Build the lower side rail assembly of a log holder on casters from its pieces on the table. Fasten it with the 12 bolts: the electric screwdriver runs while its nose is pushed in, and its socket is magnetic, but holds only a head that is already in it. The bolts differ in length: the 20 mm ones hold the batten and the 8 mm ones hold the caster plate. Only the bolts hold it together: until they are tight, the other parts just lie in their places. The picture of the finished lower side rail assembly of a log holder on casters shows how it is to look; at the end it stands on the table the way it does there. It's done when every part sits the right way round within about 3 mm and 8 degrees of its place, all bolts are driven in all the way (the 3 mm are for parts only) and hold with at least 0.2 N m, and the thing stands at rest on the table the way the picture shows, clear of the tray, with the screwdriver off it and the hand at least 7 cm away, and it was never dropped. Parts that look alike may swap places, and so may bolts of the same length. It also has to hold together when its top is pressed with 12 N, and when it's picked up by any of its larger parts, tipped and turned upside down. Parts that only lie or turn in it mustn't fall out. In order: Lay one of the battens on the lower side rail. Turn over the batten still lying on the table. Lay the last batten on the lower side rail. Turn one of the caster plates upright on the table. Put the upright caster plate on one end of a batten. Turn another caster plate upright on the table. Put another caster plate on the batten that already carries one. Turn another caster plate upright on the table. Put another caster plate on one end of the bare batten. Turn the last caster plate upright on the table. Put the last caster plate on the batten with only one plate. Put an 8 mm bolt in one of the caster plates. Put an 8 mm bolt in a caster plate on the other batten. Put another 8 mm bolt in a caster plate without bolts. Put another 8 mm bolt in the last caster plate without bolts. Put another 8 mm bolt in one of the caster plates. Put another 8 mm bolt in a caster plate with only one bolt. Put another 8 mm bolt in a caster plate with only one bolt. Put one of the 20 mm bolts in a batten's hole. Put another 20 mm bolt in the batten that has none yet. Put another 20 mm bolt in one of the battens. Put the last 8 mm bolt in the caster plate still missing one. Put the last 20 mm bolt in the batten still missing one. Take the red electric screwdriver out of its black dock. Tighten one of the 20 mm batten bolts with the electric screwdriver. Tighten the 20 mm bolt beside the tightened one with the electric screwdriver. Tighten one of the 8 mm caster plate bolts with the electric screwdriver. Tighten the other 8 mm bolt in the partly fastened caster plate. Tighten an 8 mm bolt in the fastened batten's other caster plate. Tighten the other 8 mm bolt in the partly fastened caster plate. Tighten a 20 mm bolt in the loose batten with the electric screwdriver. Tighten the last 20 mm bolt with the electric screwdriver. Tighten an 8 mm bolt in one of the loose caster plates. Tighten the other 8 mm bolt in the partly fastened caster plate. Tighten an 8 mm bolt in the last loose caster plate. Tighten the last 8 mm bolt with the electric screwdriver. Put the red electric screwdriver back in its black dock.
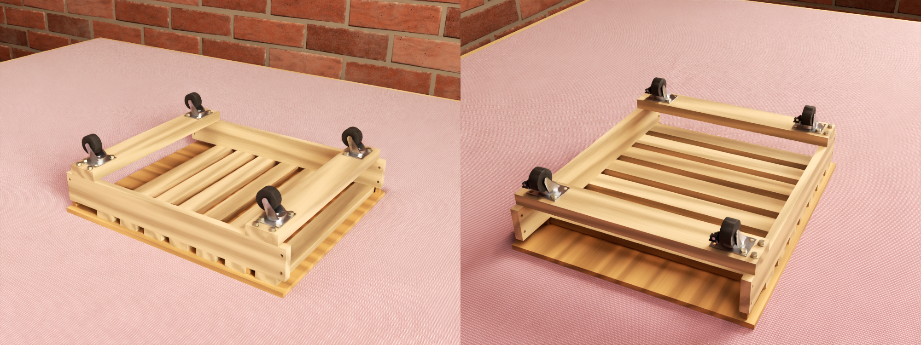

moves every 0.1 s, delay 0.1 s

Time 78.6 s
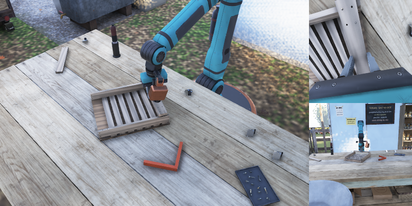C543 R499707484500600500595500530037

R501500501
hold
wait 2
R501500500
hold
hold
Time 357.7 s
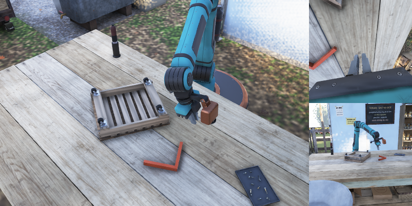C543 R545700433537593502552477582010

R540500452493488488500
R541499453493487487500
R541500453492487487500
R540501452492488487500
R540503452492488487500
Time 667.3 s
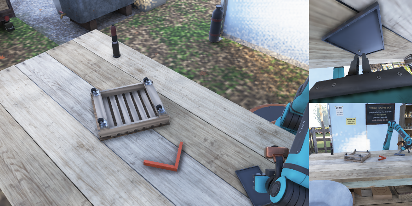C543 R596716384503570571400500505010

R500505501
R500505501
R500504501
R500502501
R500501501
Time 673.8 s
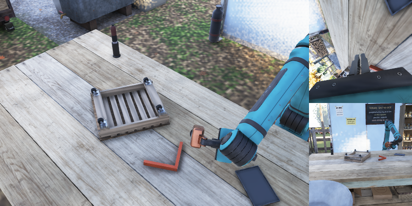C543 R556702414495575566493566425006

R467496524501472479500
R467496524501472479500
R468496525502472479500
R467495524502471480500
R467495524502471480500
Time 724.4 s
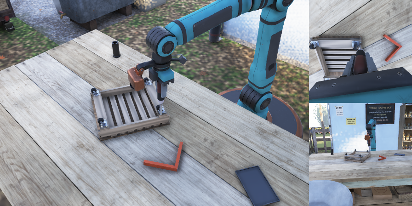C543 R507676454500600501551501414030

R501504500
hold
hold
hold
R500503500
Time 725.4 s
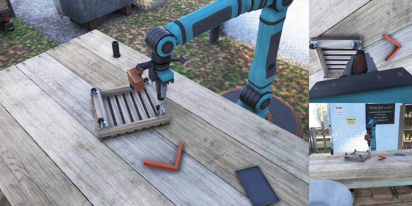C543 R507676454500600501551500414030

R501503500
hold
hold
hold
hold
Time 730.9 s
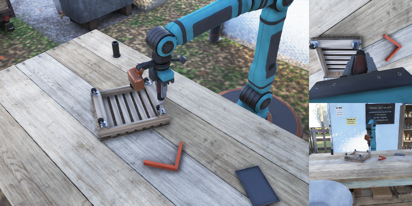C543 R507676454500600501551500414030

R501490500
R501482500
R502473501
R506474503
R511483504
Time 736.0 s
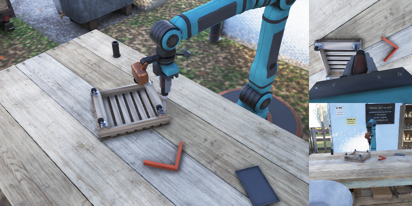C543 R511671455500600500551500414030

R502501500
R502501500
hold
R502500500
R501500500
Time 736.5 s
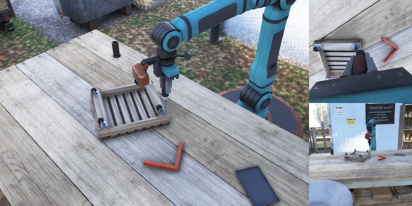C543 R511672455500600500551500414030

R501500501
R501500501
R501500501
R501500500
hold
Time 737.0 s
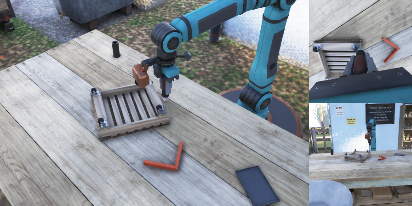C543 R511673455500600500551500414030

hold
R501499500499500500500
hold
hold
hold
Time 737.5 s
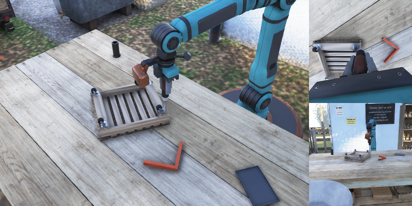C543 R511673455500600500551500414030

hold
hold
hold
hold
hold
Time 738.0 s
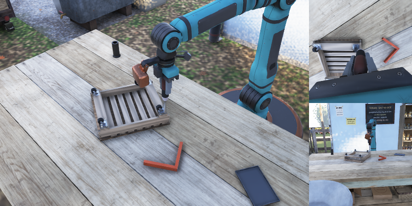C543 R511673455500600500551500414030

R501500500
R501501500
R501502500
R501503500
hold
R501502500
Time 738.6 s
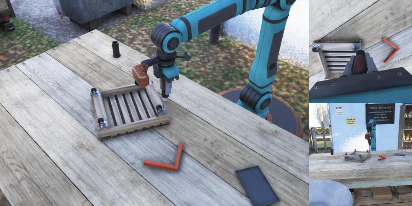C543 R511674455500600500551500414030

R501503500
hold
hold
hold
R501503500
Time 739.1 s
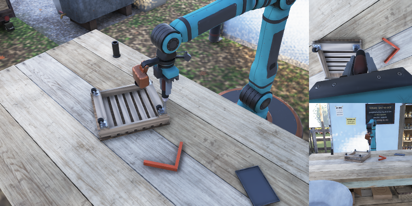C543 R511674455501600500551500414030

hold
R501503500
hold
R501503500
hold
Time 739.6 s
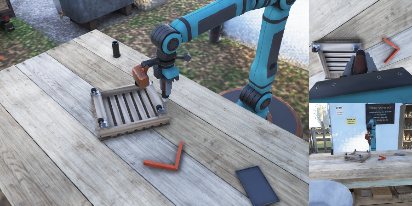C543 R511674455500600500551500414030

R501503500
R501503500
hold
R501503500
hold
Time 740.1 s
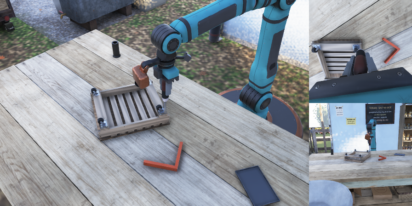C543 R511675455500600500551500414030

R501503500
hold
hold
hold
hold
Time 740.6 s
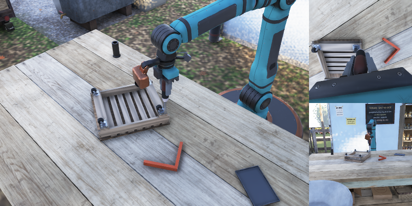C543 R511675455500600500551500414030

hold
hold
hold
hold
hold
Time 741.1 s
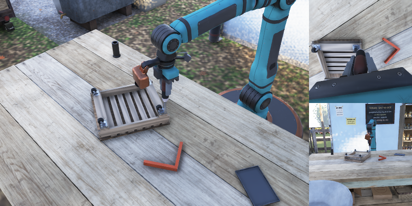C543 R511675455500600500551500414030

hold
R501503500
hold
hold
R501503500
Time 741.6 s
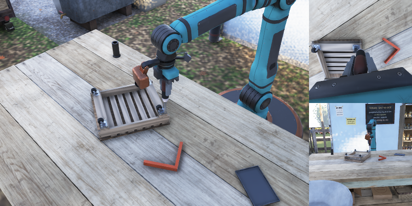C543 R511675455500600500551500414030

hold
R501503499
R501503499
R501504500
hold
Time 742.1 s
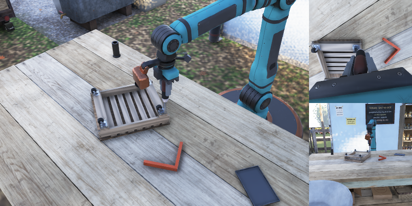C543 R511675455500600501551500414030

R501503500
hold
hold
R501504500
hold
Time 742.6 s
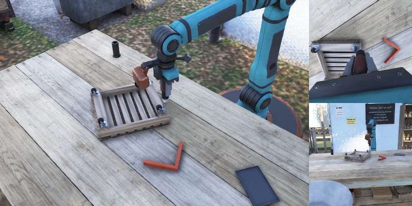C543 R511676455500600500551500414030

hold
hold
hold
hold
R501504500
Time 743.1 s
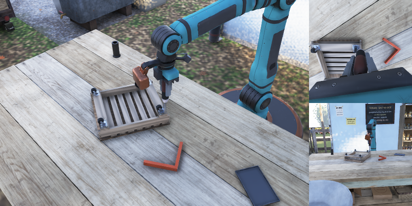C543 R511676455500600500551500414030

hold
hold
hold
hold
R501503499
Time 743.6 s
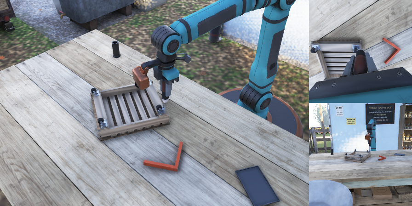C543 R511676455500600500551500414030

hold
hold
R501504500
hold
hold
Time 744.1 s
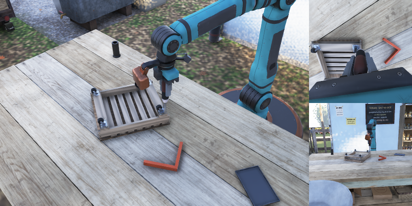C543 R511676455500600500551500414030

R501503500
hold
hold
R501504500
hold
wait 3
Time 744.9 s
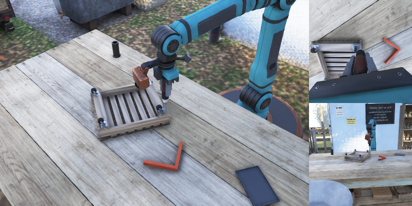C543 R511676455500600500551500414030

hold
hold
hold
hold
hold
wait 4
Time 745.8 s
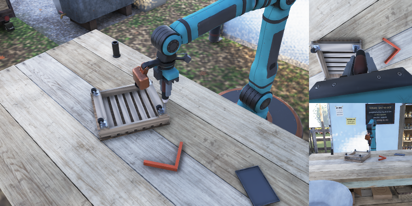C543 R511676455500600500551500414030

hold
hold
hold
hold
hold
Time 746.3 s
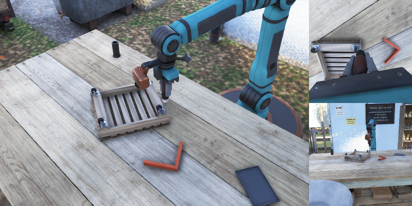C543 R511676455500600500551500414030

hold
hold
hold
hold
hold
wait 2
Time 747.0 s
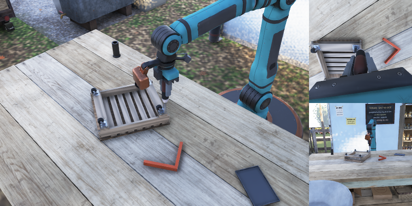C543 R511676455500600500551500414030

R501502500
R501500500
R501495500
R501490499
R501481499
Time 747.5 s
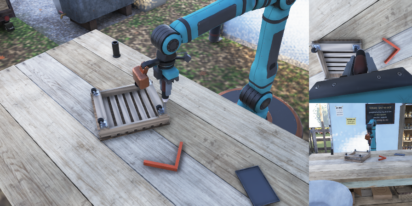C543 R511675455501600500551500414030

R500469499
R494468500
R483479499
R480495499
R486506500
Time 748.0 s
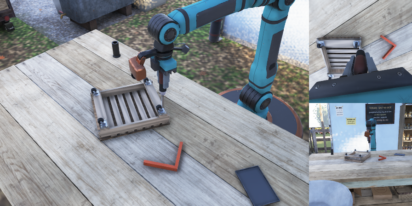C543 R506666454501600500551499414030

R495509501
R500508501
R501507500
R501505500
R501503501
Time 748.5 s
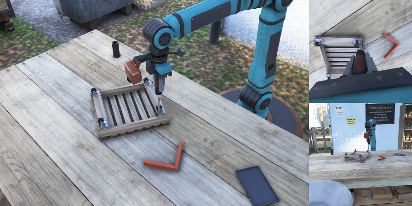C543 R505670455501600500551499414030

R501502501
hold
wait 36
R502499501
R503500502
R503501504
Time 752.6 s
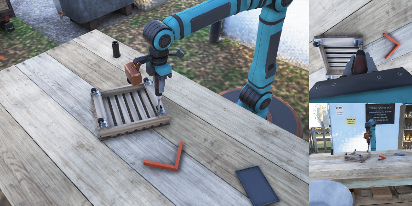C543 R505671455501600500551499414030

R503501504
R503501503
R503501502
hold
R501500501
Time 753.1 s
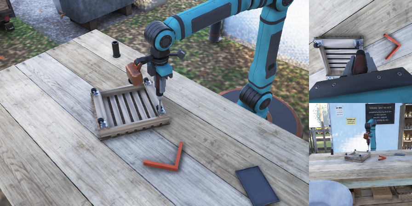C543 R506673456501600500551499414030

hold
R501500501
R502500501
hold
R501499500
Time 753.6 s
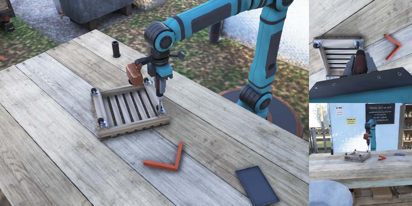C543 R506673456500600500551499414030

R501500500
hold
hold
hold
hold
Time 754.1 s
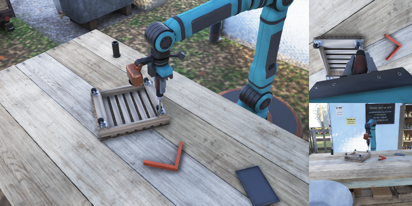C543 R506674456500600500551500414030

hold
hold
hold
hold
hold
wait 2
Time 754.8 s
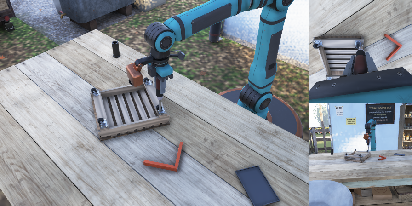C543 R506674456500600500551500414030

R501501500
hold
R501502500
R501502500
R501503500
hold
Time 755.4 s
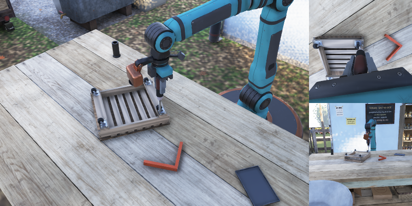C543 R506674456500600500551500414030

hold
hold
R501502501
R501503501
hold
hold
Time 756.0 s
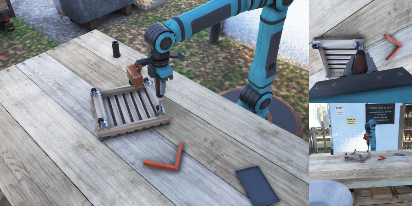C543 R506675456501600499551499414030

R501503500
hold
hold
hold
R500503501
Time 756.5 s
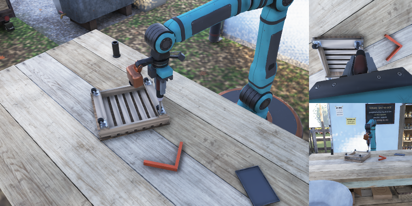C543 R506675456501600500551499414030

hold
hold
R501503500
hold
R501503500
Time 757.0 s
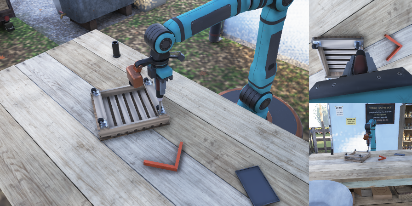C543 R506675456501600500551499414030

hold
R501503501
hold
R501503501
hold
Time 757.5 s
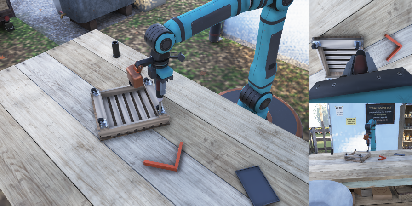C543 R506675456500600499551499414030

hold
R500503500
hold
R501504500
hold
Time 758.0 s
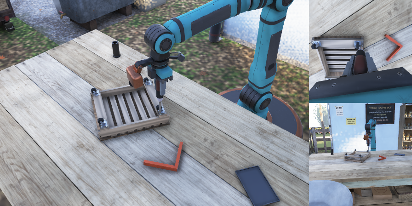C543 R506676456501600500551499414030

R501503501
hold
hold
hold
R501504500
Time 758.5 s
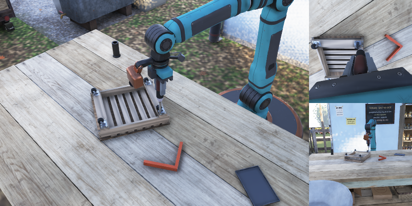C543 R506676456500600499551499414030

hold
hold
hold
hold
hold
